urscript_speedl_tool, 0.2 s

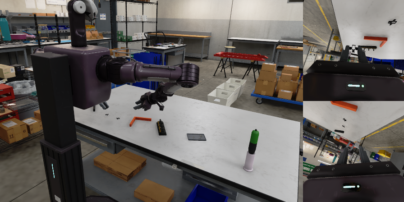R -84 522 1308, -72 51 47, -23 47 -85, 33. L -308 585 1426, 64 64 -43, 47 12 87, 25. Base. Camera 719, 1 35 94, 100 -2 0

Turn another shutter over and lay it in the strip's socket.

speedl(in_tool([-0.080, -0.010, 0.163, 0.65, -0.91, -0.43]), a=5) # right
rq_move(155) # right
speedl(in_tool([-0.128, -0.011, 0.037, 0.27, -0.96, -0.92]), a=5) # left
rq_move(225) # left
set_base([0.000, 0.000, 0.00])
